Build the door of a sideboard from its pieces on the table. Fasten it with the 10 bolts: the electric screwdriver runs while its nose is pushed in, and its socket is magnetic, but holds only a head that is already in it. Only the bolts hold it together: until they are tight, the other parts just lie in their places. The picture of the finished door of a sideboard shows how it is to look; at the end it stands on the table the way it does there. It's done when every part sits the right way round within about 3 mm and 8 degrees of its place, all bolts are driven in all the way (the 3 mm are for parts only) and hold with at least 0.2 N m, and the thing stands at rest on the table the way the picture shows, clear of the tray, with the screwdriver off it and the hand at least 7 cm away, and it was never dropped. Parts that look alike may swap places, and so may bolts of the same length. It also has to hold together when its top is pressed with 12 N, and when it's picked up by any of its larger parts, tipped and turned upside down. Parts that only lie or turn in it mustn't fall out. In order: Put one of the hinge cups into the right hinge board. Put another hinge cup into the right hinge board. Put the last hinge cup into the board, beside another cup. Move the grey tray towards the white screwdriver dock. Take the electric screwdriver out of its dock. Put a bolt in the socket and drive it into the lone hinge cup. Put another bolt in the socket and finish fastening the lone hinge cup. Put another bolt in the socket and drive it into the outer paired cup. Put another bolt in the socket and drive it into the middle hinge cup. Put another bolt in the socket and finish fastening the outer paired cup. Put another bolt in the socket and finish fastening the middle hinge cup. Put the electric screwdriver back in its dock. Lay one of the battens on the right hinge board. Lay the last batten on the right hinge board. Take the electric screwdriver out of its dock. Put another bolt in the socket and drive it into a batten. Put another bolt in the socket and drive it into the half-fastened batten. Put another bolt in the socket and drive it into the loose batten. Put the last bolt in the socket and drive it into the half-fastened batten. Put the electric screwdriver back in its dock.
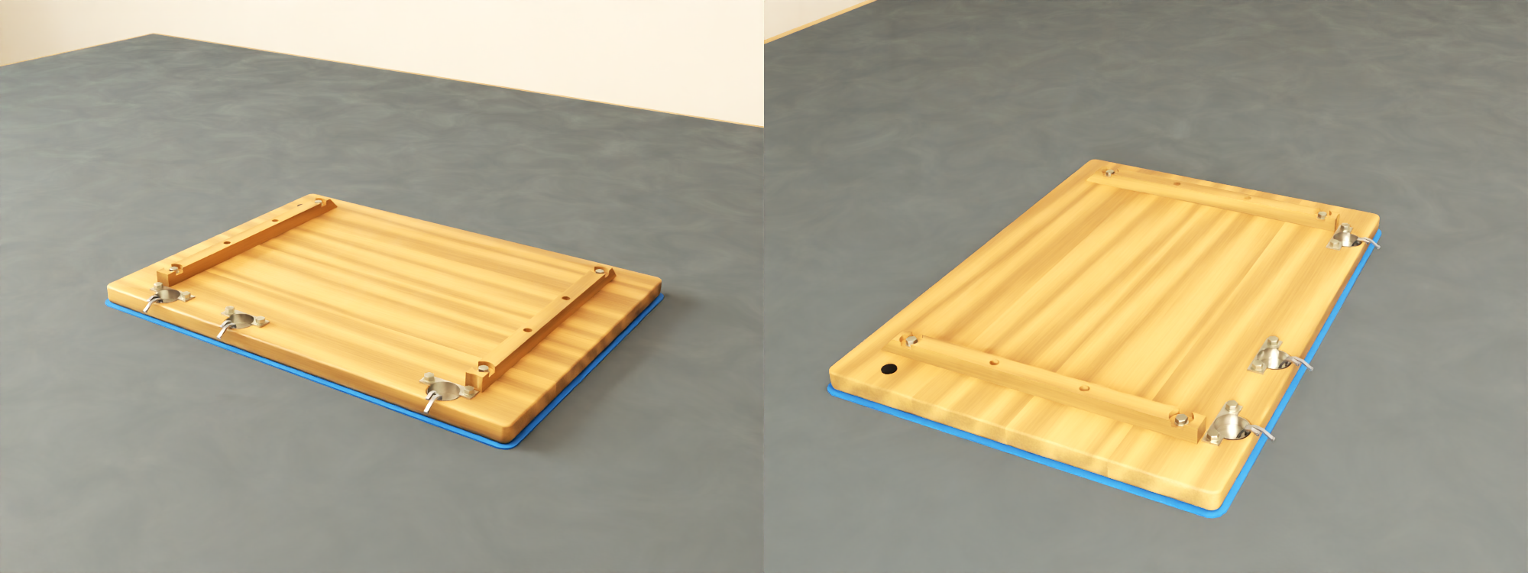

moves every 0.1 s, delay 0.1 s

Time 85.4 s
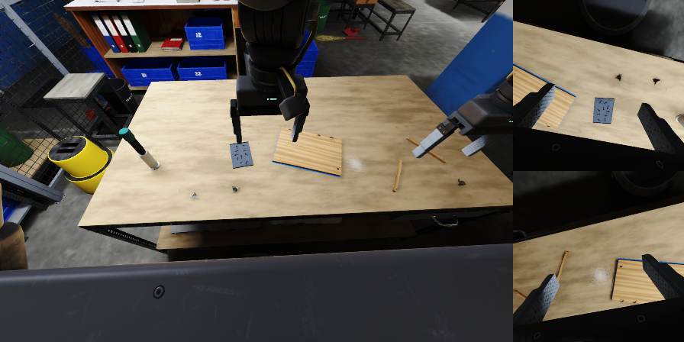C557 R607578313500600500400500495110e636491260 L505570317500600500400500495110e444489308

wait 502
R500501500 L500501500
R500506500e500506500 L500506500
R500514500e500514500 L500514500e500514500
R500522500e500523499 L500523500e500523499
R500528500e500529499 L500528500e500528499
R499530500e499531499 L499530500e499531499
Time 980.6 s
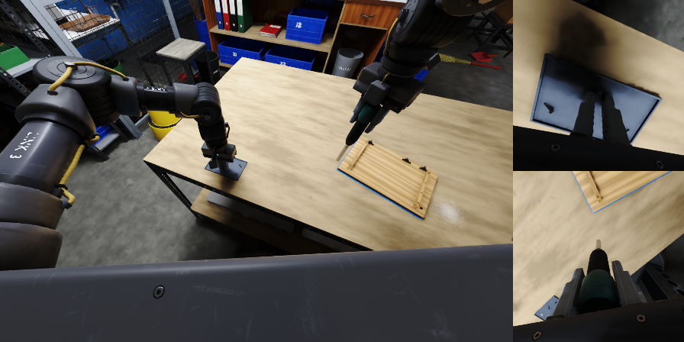C557 R567577336500600500558500418035e615494299 L467643347500600500403500524009e415549328

hold
hold
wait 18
R499499500
R496499501500498501500 L499499500
R491498503500495502500 L499497500
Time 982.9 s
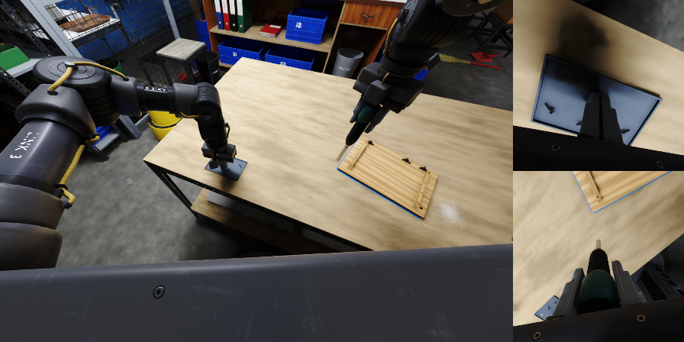C557 R567577336500600500558500419035e615494299 L467643347500600500403500524002e415549328

R482497507499489504500 L500494500
R473496511499484506500 L500491499
R464495514499479508500 L501490500500504499500e499489500
R458494517500475510500e479500515 L502489500501510498500
R454494518501473511500 L505489501503521496500
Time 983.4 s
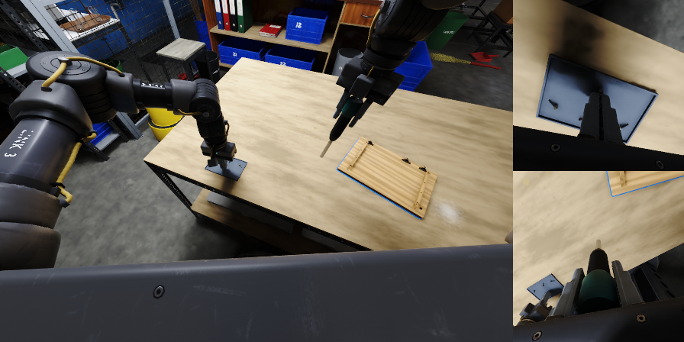C557 R553576342489599497579507439035e608494305 L467639347501600500405501530002e414546327

R454495518501473511500 L507491500505532494500
R453493518502473512500 L510490502507542492500e485490496
R454494518503474512500 L512492501509549491500
R455494517505474512500 L513492501511552490500
R457495516505476512500 L514492501514553491500e482495494
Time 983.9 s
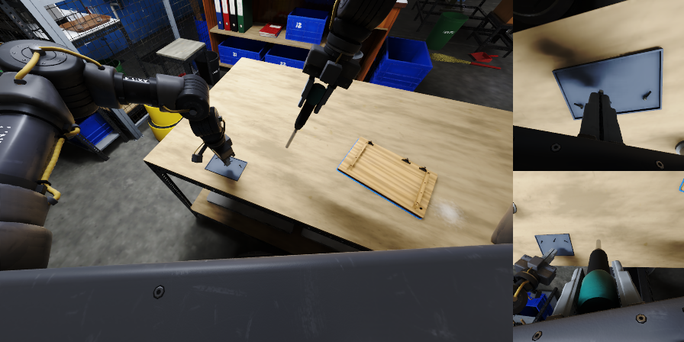C557 R530574351473596491595525482035e596497313 L472635347517598506449503586002e407542325

R462497514504480511500 L514491502517553492500
R470502510503484508500 L514490501519553493500
R480505506503490505500 L514490501521552493500e483497494
R488506502502495503500 L513491501524551494500
R494504500 L513492501526549495500
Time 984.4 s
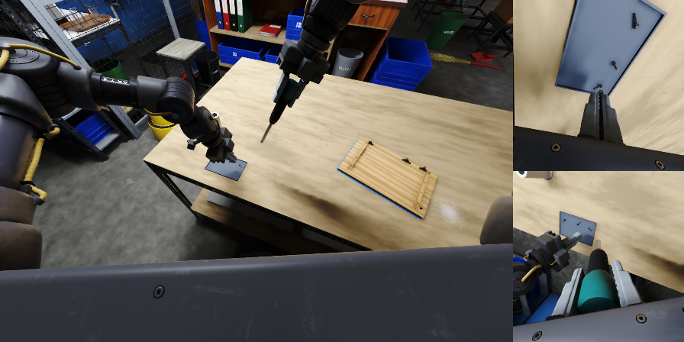C557 R516575356464593489593537506035e589500318 L479631348537592512527477593002e401540323

R498503499 L514492501528548496500
L514491502530547496500e488502494
Re499500497 L513492501532546497500
R500499499 L514492501534545497500
L515491501536543498500
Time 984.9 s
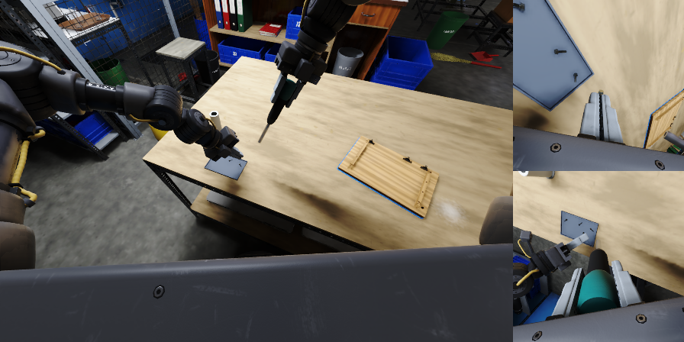C557 R515575356463592489592538507035e588500318 L486625349557580519579440514002e393540320

L512495501532535499500
L509496501526527499500
L507496501522522499500
L507496501521520500500e497503499
L507496500521518500500
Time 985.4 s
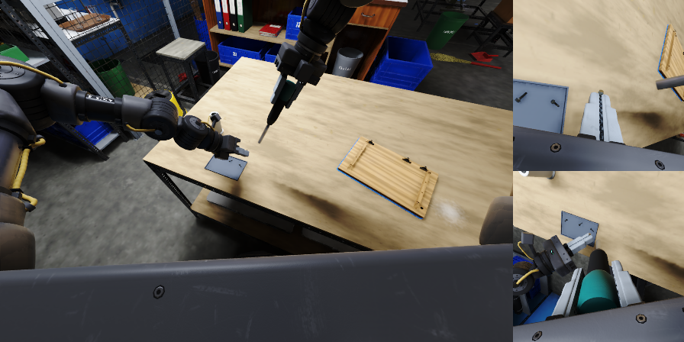C557 R515575356463592489592538507035e589500318 L491623349568570522571446455002e391544319

L507496500521518500500
L507497500521517500500
L507496501522518500500
L508495500526519500500e499505500
L509494500529521500500
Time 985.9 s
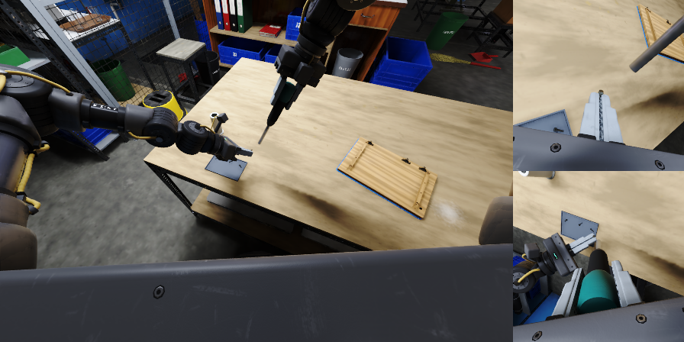C557 R515576356463592489592538507035e589501319 L494623350575561524550470419002e390547319

L508495500526518500500
L506497500519512500500
L503499500510506500500
hold
hold
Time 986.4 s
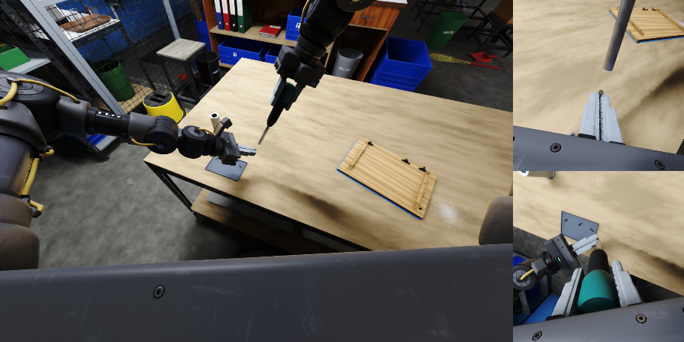C557 R515577356463592489592538507035e589501319 L498621350581553526530500405002e390550319

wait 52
R500500500
R498503499
R496508498
R494511498
R494512498
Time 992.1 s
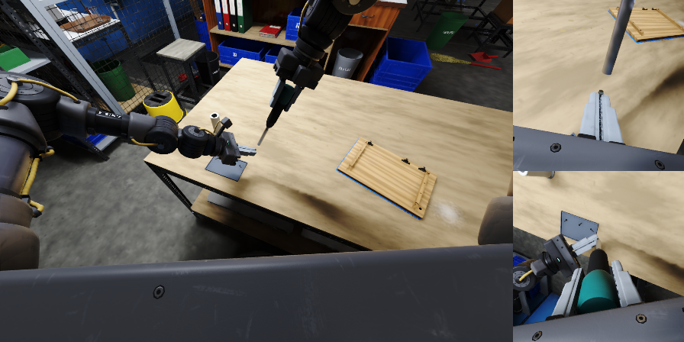C557 R515578355463592489592538507035e588502320 L497621350581553526530500405002e390551319

R495509498
R497506499 L500499500
R498503499
R499502499
R499501499 L500499499
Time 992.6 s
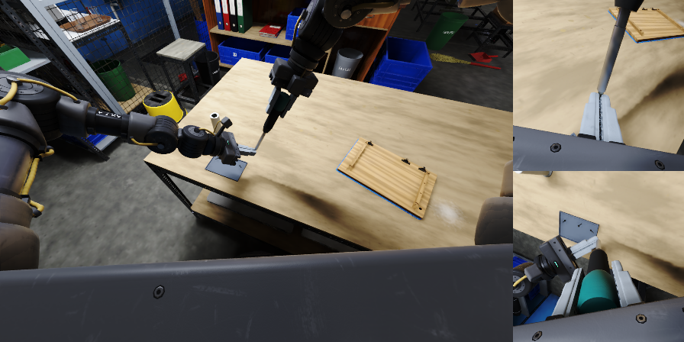C557 R512583355463592489592538507035e587504321 L497621350581553526530500405002e390550319

hold
R500501499
hold
hold
R499500500
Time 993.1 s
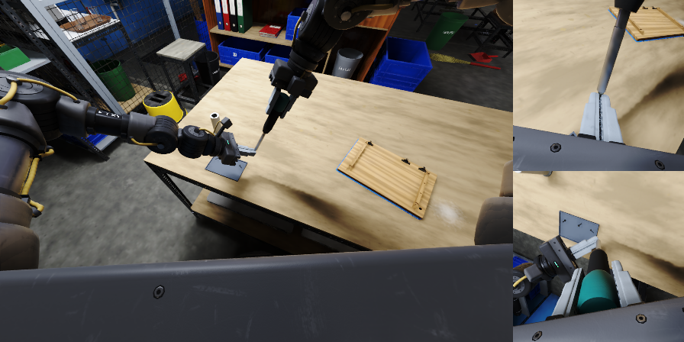C557 R512583355463592489592538507035e587505322 L497622350580554526530500405002e390550319

hold
R499500500502494501500 L500498500
R500501500506485503500
R501501499509478503500
R500501499510475503500
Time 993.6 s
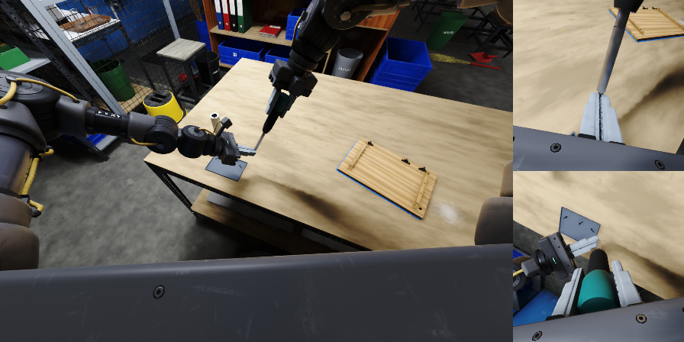C557 R512583355463592488590539520035e587504321 L497621350581553526530500405002e390550319

R499500499510474503500
R499500499510474503500
R499500500510475503500
R500501500510475503500e496493497
R501501499510475503500
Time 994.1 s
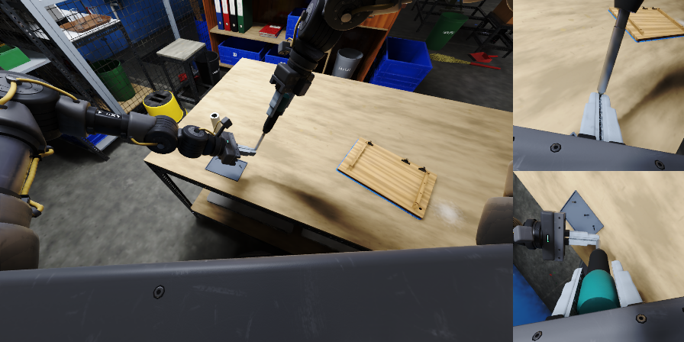C557 R512583355463592488566535566035e586501320 L497621350581553526530500405002e390550319

R500501498511474503500
R499501498511475503500
R499501499510475503500
R499500500510475503500
R500500500510475503500e498501501
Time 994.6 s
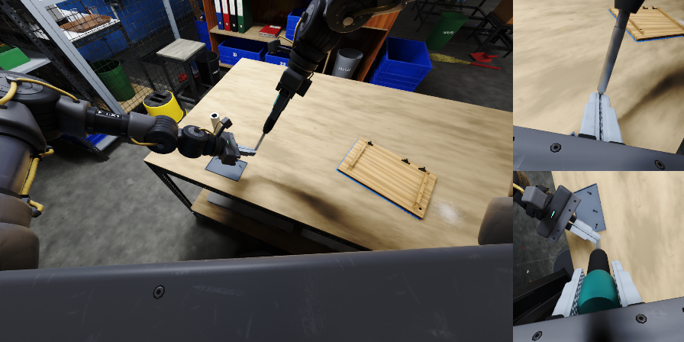C557 R512583355463592489532524592035e585499319 L497621350580554526530500405001e390550319

R500500500508480503500
R500501500
R500501500501497500500
hold
hold
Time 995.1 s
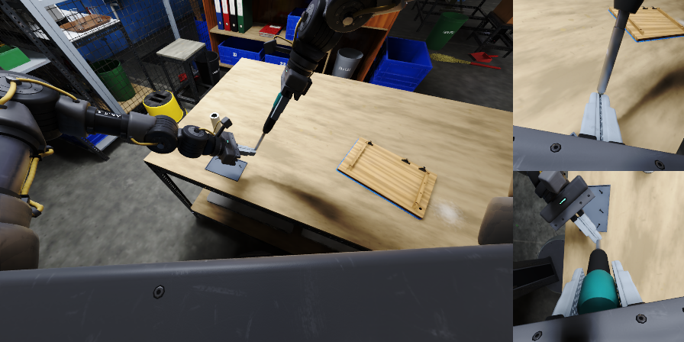C557 R512583355463592488510516598035e585499319 L497621350581554526530500405001e390550319

hold
hold
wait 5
R500500500498504500500
R499500500495513499500
R499500499492522497500
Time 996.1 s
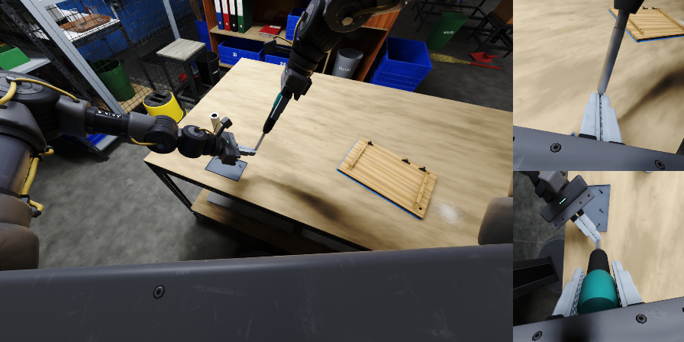C557 R512583355463592488511517598035e585499319 L497621350581553526530500405001e390550319

R500500499490525497500
R500501499489526497500
R500501500489526497500
R499500500490526497500
R499500500490526497500
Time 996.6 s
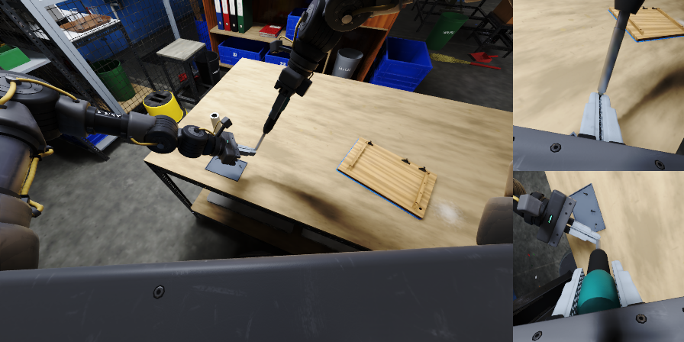C557 R513583355463592488553532579035e586502321 L497621350581553526530500405002e390550319

R499500499490525497500
R499500499490525497500
R500500499490526497500
R500500500490526497500
R500501500490526497500e501504502
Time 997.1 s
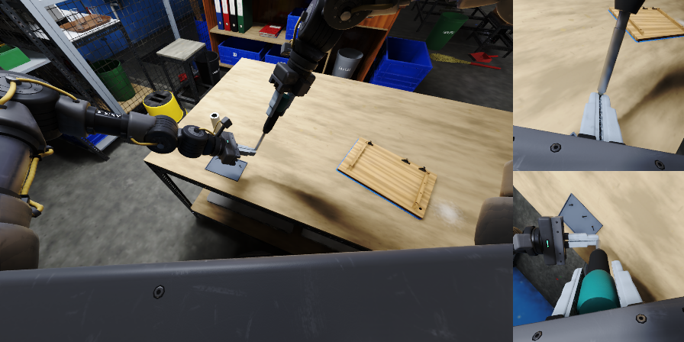C557 R513583355463592489582538542035e588506322 L497621350581553526530500405002e390550319

R499500500490525497500
R498500500491522497500
R498500500495513499500
hold
hold
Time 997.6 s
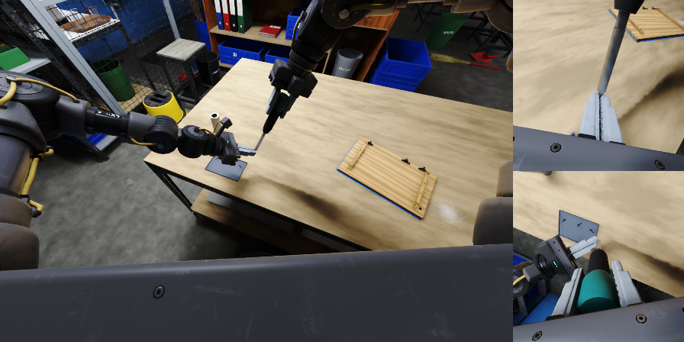C557 R512583355463592488592538507035e588507323 L497621350581553526530500405002e390550319

R499500500
hold
hold
hold
hold
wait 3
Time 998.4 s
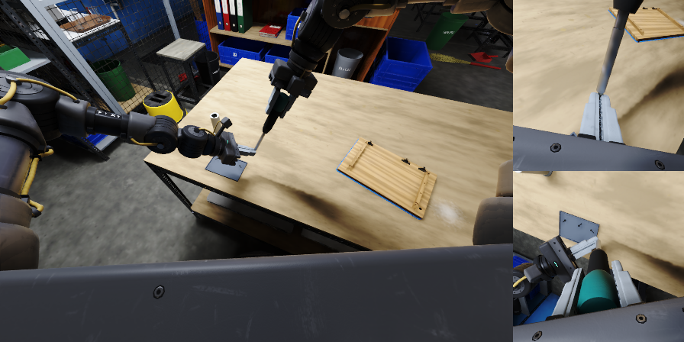C557 R512583355463592488592538507035e588507323 L497621350581553526530500405002e390550319

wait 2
R500499500
R501498500
R502495500
R503491500
R505487501
R507485501
R506486501
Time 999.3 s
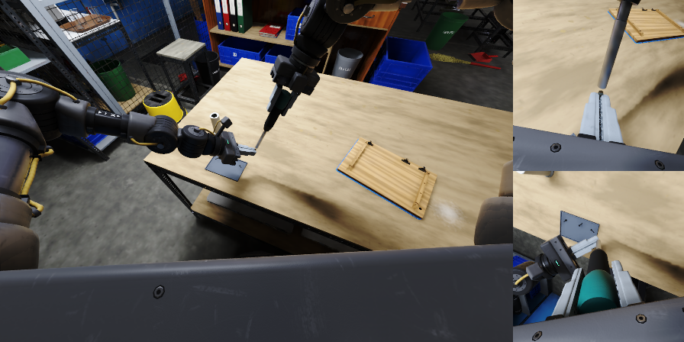C557 R513581355463592489592538507035e589506322 L497621350581553526530500405002e390550319

R505489501 L500501500
hold
R501497500
hold
hold
hold
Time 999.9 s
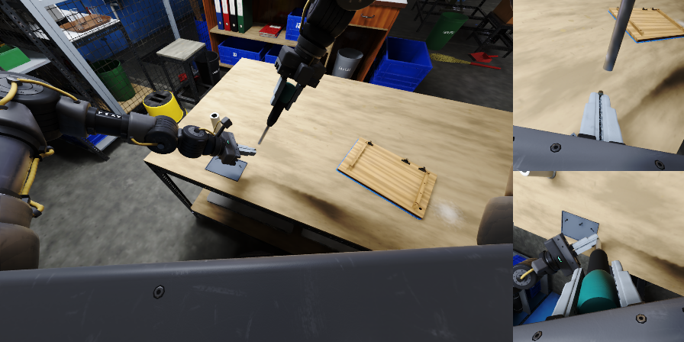C557 R515577356463592489592538507035e590503320 L497621350581553526530500405002e390550319

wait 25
R499501499
R498504499
R496508498
R494512498
R494512497
R496509498
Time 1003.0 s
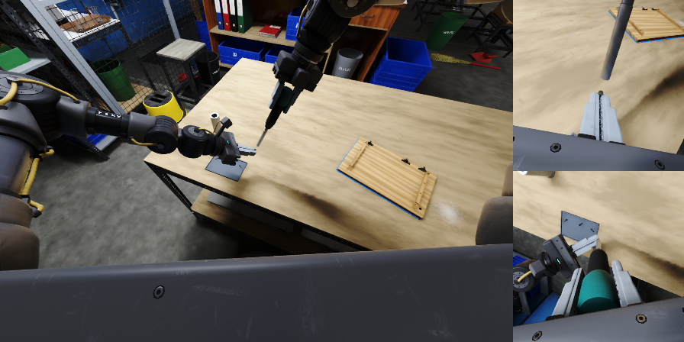C557 R514581355463592489592538507035e589506322 L497621350581553526530500405002e390550319

R497505499500500500500 L500499499
R498503499
R499502499
R499501499
hold
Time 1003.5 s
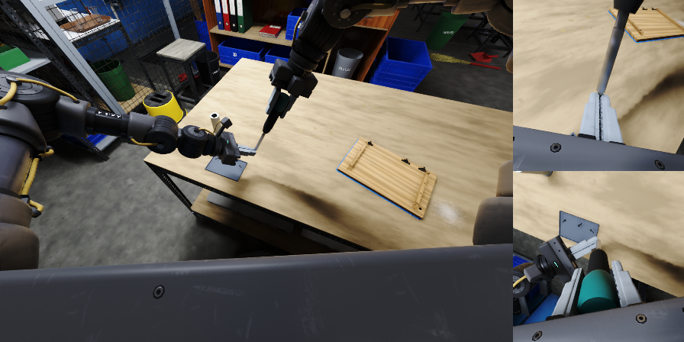C557 R512583355463592489592538507035e588507323 L497621350581553526530500405002e390550319

R500500499
hold
R499499499
hold
R499500500500499500500
R500500500503492501500
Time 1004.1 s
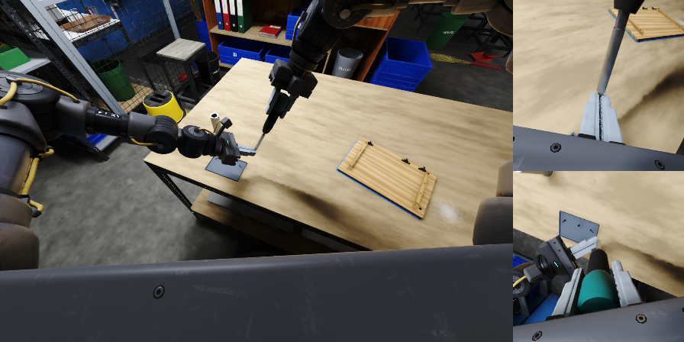C557 R512583355463592489592538507035e588507323 L497621350581553526530500405002e390550319

R501501500507483502500
R501500499510476503500
R500500499510475503500e497492497
R499500499510475503500
R499500500510475503500
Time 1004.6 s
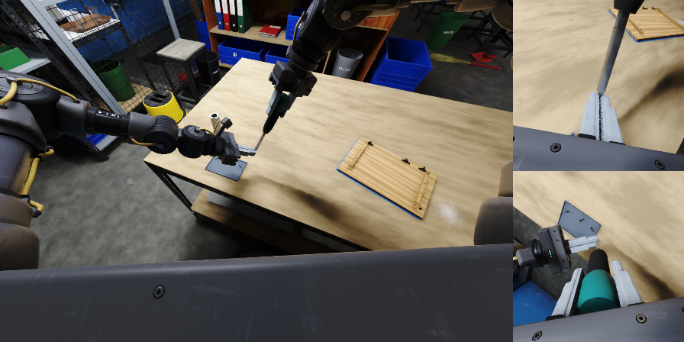C557 R512584355463592489584539537035e588505322 L497621350581553526530500405002e390550319

R500500500510474503500
R501500500510474503500
R501500499510475503500
R500500498510475504500
R499500499510475504500
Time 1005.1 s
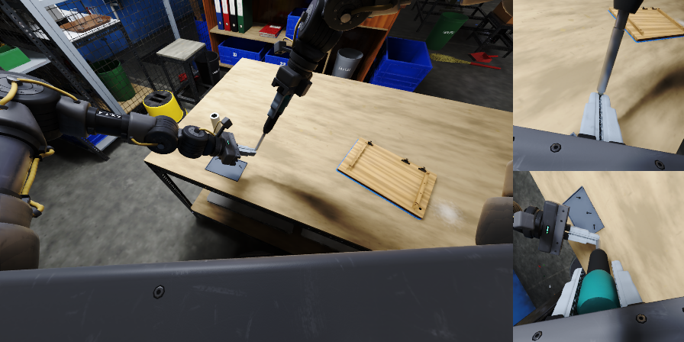C557 R513584355463592488553531579035e586502320 L497621350581553526530500405002e390550319

R499500500510475503500
R499500500510475503500
R500500500510475503500e495492496
R500500499507483502500
R500500499503492501500
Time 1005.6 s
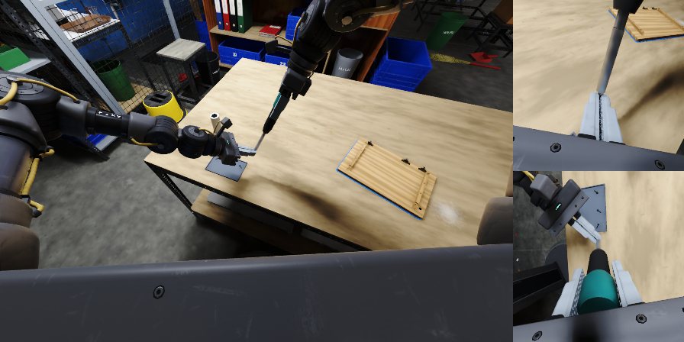C557 R512583355463592488513518598035e585499319 L497621350581553526530500405002e390550319

hold
R500500500500500500500
hold
hold
hold
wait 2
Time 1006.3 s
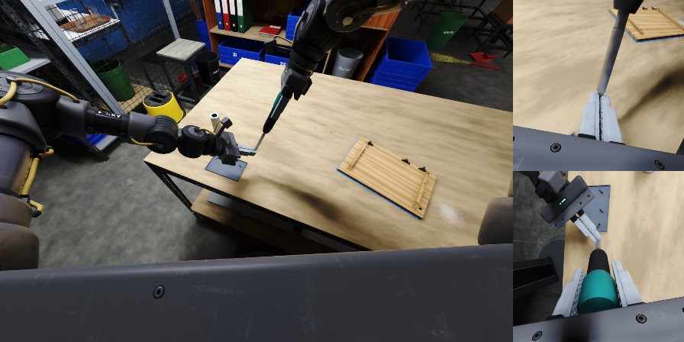C557 R512583355463592488510517598035e585499319 L497621350581553526530500405002e390550319

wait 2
R500500499500501500500
R500500499497509499500
R499500499493518498500
R499500500490524497500
R500500499490525497500
R500501499490526497500
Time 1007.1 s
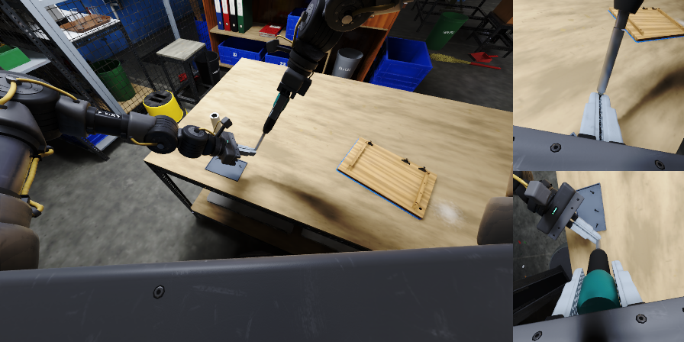C557 R512583355463592488534525590035e585500320 L497621350581553526530500405002e390550319

R500501500490525497500
R499500500489525497500
R498500500490525497500
R498500499490526497500
R499500499490525497500
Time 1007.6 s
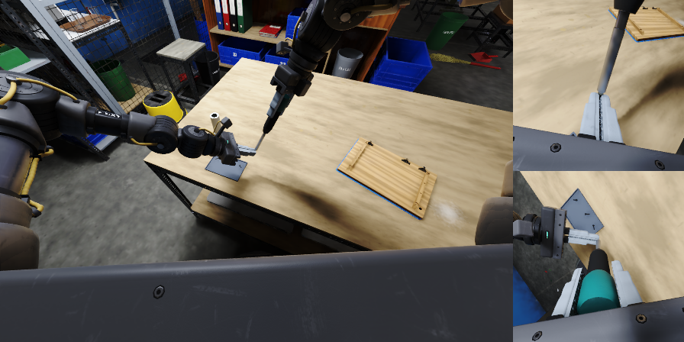C557 R512583355463592488573536557035e587504321 L497621350581553526530500405002e390550319

R500500499490525497500
R501501499490525497500e502504502
R500501500490525497500
R498500500491524497500
R498500500494517498500
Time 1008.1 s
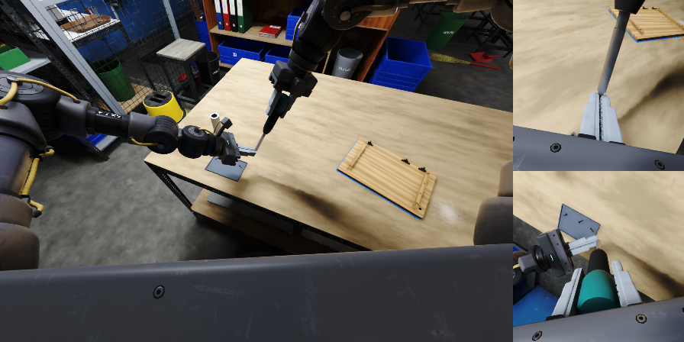C557 R512584355463592488591538514035e588507323 L497622350581553526530500405002e390550319

hold
R499500500
hold
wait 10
R500498500
R501496500
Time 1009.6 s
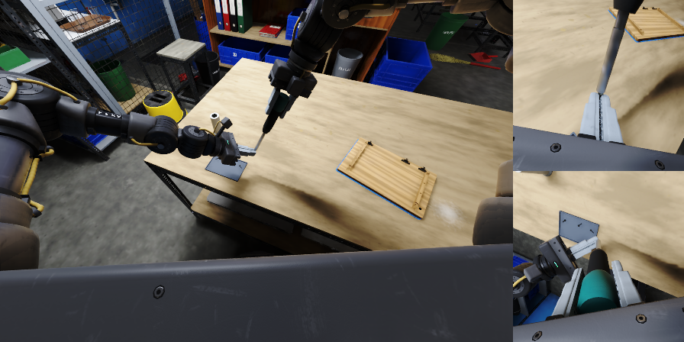C557 R512584355463592489592538508035e588507323 L497622350581553526530500405002e390550319

R503492501
R505489501
R506485501
R506485500
R505488501
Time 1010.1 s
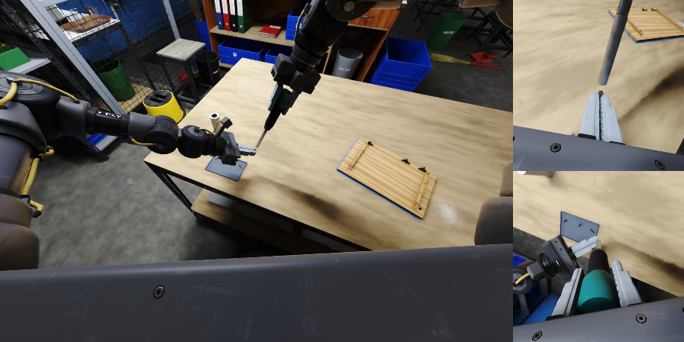C557 R514580355463592489592538507035e589505321 L498621350581553526530500405002e390550319

R503493500
R502496500 L500501500
hold
hold
hold
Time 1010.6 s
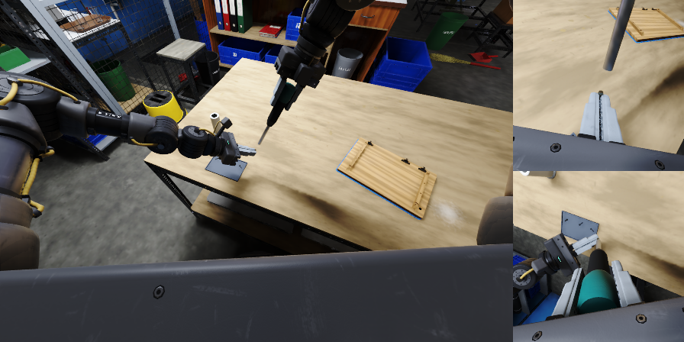C557 R515577356463592489592538508035e590503320 L497622350581553526530500405002e390551319

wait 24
R499500500
R498503499
R496507498
R495511497
R494512497
R495510498
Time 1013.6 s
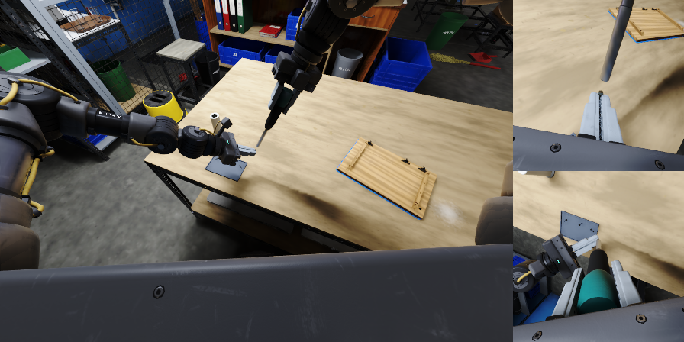C557 R513581355463592489592538508035e589506322 L497622350581553526530500405002e390551319

R496506498
R498504499 L500499499
R499502499
R499501499 L500499500
R500501499
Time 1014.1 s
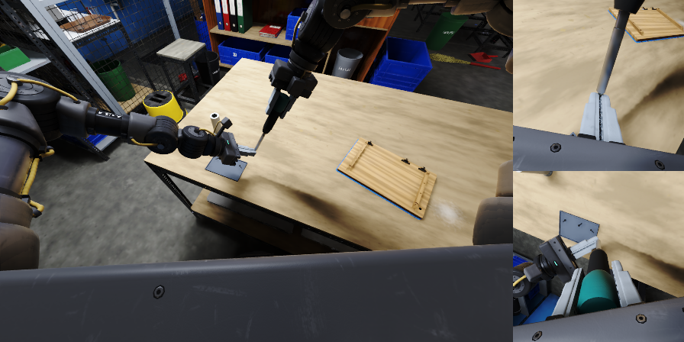C557 R512584355463592489592538508035e588507323 L497622350581553526530500405002e390551319

hold
R501500498499500500500
R500500498 L500498500
R499500499
R498500500
R499500501502495501500
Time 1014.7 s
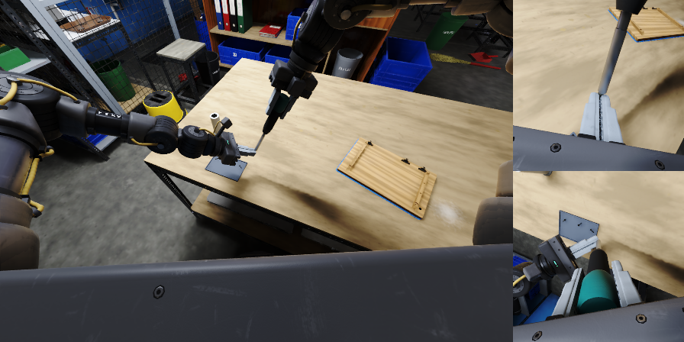C557 R512584354463592489592538507035e588508323 L497622350581553526530500405002e390550319

R501500500505486502500
R501501499509479503500e499494497
R500500499510476503500
R499500499510475503500
R499500500510474503500
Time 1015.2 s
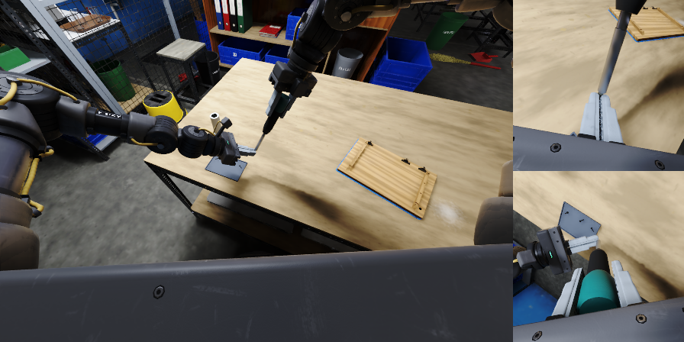C557 R512584354463592489586539533035e588505322 L497622350581553526530500405002e390550319

R499500500510474503500
R500501500510475503500
R500500499510475504500
R500500499510475504500
R500500499510475503500
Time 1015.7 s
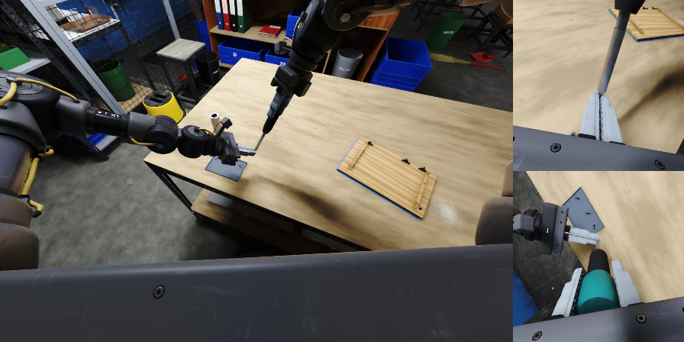C557 R512584355463592488560533573035e587503321 L497621350581553526530500405002e390550319

R499500499510474503500e495492497
R499500499510475503500
R500500500510475503500
R500501500508479503500
R500501500504488502500
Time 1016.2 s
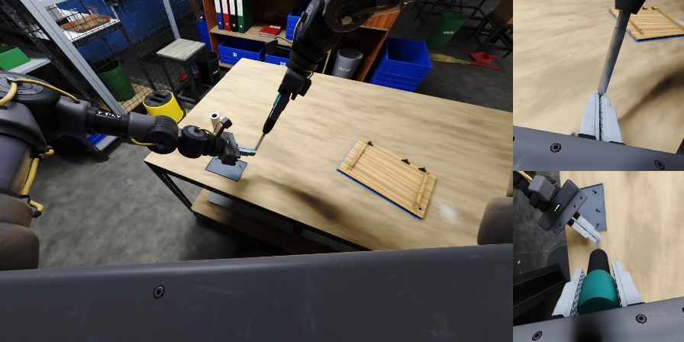C557 R512584355463592488520520596035e585500319 L497622350581553526530500405002e390550319

hold
hold
hold
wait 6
R500500499
R500500499497507499500
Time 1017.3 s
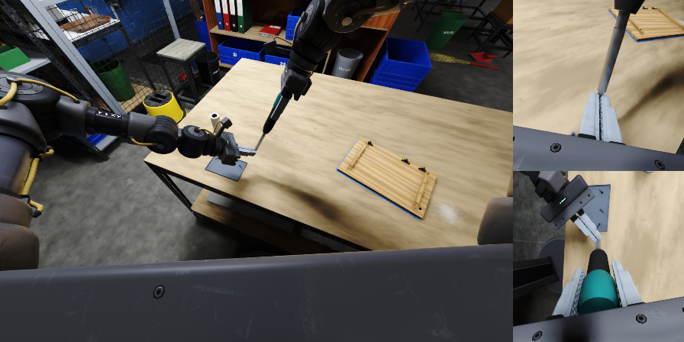C557 R512584355463592488510517598035e585499319 L497622350581553526530500405002e390550319

R499500499494517498500
R499501499491523497500
R500501499490525497500
R500501499490525497500
R500501500490526497500
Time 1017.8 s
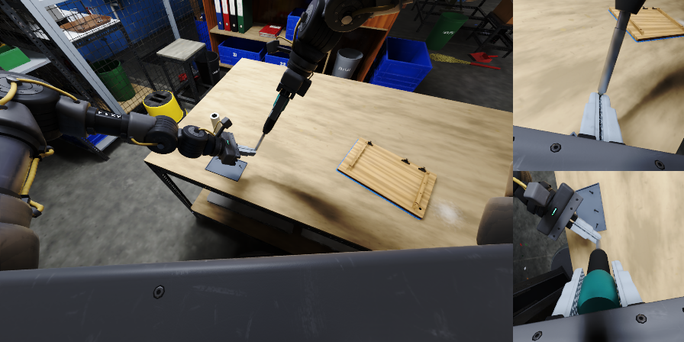C557 R512584355463592488537526589035e586501320 L497622350581553526530500405002e390550319

R499500500489526497500
R499500500489526497500e500504502
R499500499490525497500
R499501498490525497500
R500501499490525497500
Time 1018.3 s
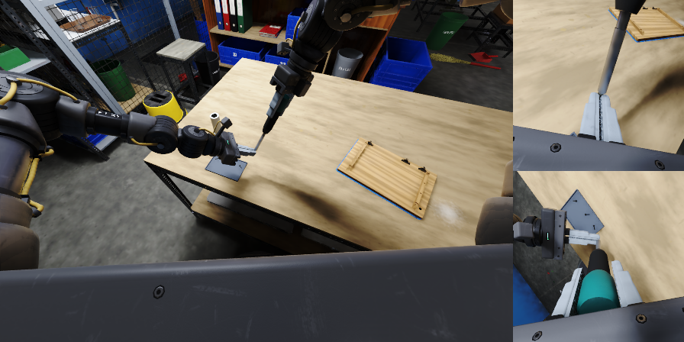C557 R512583355463592488572537559035e587504321 L497621350581553526530500405002e390550319

R501501500490525497500
R500501500490525497500
R499500500490525496500
R498500500492519497500
hold
